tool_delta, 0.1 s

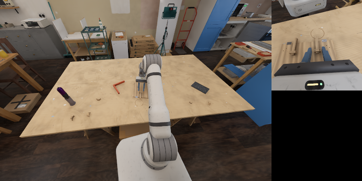R 51 631 577, -8 64 -76, -99 0 11, 35. Base. Head -14 48. Camera 675, 0 74 67, 100 0 0

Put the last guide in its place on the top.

R518470492499488504502 B500500500
